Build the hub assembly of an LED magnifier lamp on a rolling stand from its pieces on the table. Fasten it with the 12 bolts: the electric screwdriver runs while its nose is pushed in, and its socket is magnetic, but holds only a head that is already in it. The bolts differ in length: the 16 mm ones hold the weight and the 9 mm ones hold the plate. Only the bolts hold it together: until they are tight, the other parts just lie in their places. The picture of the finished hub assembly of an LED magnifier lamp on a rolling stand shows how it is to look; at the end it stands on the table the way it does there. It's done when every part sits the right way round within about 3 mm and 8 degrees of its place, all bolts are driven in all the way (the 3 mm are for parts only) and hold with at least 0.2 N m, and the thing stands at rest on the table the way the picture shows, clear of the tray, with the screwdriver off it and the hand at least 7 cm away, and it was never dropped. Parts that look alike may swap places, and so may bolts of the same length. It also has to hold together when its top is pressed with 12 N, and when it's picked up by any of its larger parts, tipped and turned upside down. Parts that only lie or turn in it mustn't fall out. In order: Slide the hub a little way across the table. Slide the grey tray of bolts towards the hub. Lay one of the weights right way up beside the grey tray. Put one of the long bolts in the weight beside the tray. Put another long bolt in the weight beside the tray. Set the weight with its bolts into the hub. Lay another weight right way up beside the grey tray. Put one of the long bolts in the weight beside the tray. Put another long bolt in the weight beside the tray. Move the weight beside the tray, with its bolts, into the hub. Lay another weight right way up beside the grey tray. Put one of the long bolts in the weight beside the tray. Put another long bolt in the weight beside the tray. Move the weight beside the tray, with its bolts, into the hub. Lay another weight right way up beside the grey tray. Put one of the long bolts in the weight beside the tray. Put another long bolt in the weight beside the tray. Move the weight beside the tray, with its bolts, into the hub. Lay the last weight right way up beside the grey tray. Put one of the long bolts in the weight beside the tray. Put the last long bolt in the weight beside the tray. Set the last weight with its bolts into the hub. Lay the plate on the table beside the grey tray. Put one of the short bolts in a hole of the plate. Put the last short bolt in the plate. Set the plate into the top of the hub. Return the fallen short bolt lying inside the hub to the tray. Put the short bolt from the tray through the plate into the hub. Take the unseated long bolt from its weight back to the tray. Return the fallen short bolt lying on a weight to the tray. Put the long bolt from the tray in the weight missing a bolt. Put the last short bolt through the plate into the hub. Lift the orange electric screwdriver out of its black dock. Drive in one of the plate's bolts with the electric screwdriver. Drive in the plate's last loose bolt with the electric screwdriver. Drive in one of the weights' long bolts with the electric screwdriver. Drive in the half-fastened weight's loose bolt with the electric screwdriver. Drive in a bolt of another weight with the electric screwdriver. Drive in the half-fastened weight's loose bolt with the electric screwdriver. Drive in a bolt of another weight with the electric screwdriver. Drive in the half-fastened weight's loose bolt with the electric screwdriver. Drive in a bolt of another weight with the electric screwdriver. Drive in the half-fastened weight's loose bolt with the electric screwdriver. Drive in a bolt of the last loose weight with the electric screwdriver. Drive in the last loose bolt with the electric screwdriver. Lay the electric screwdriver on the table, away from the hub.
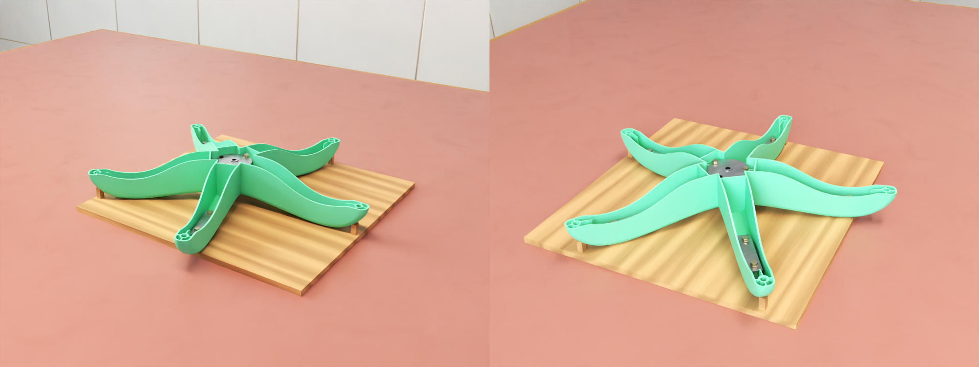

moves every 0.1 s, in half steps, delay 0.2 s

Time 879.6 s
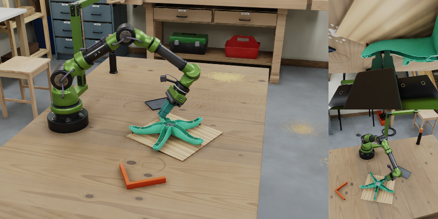C526 R494697634442581489524504403006e462610639

hold
hold
R500502500
hold
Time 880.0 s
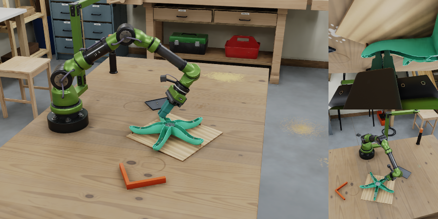C526 R494697634442581489524504403006e462610639

R500500500
hold
R500498500
R500496500
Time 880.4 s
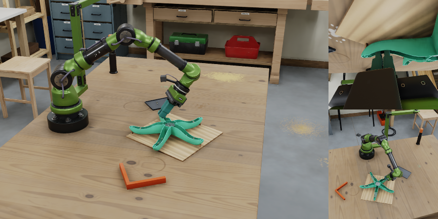C526 R494697634442581489524504403006e462610639

hold
hold
hold
hold
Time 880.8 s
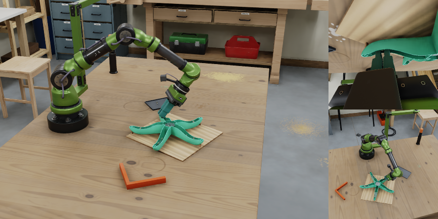C526 R494697634442581489524504403007e461610639

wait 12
R500496500
R502486501
R505474503498500499500
R519466511496498499500
R532468521494492498500
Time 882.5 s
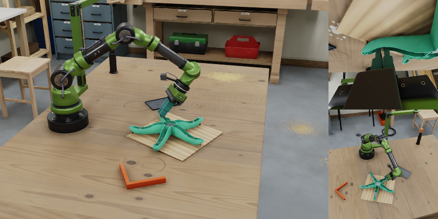C526 R495694635443581489524504403007e461608639

R522482532496480499500
R509496537498470499500
R503502538500466500500
R502504537500464500500
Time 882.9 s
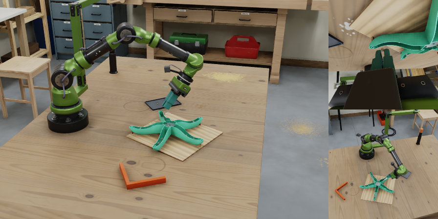C526 R499689640445581480534501406007e461610643

R500506536500464500500
R499506538500464500500
R501506539500464500500
R501504539500464500500
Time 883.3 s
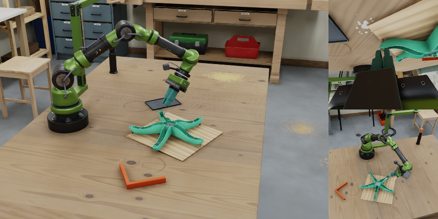C526 R500691649453581464561501421007e459609651

R501504539500464500500
R501506539500464500500
R502506537500464500500
R502506537500466500500
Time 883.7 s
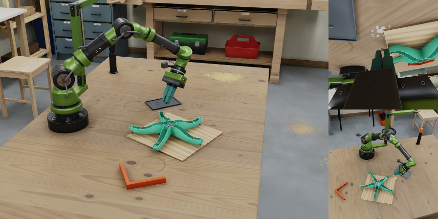C526 R500691657463581454579501438007e457609656

R499506540500466500500
R502504540501464498500
R502504540501464498500
R502506540500464500500
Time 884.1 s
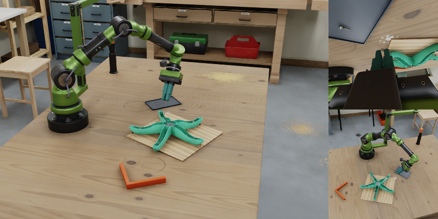C526 R500693665477581446592501462007e455608662

R503506543500464500500
R502506540500464500500
R502506540500466500500
R504508541500466500500
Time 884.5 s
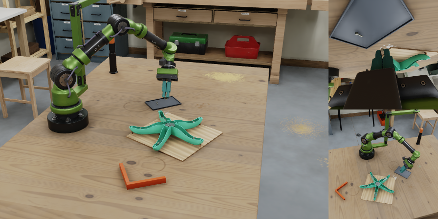C526 R501694675495581442600500492007e451607668

R502514537500470500500
R501520532500474500500
R501528517500484500500
R501532506
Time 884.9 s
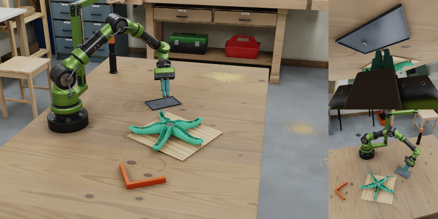C526 R501696683507581442599500513007e449607671

R500526500
R500514500
R500506500
R500502500500500500514
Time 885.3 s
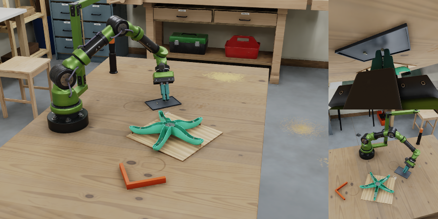C526 R501702684510581442598500517006e450610673

R500500500500500500506
hold
hold
hold
